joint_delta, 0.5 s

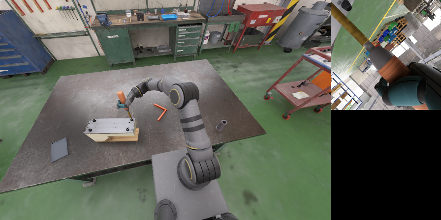R joints -3 48 21 78 65 90 147, 444 339 1083, 11 99 -8, -99 11 -5, 0, tips 30 55 86, 17 30 60, 5 29 59. Torso joints 586. Base. Camera 12 145 1549, 58 -12 -81, -20 -98 0

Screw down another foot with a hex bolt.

R494496504498443548425500t499503498i502508485m500510488
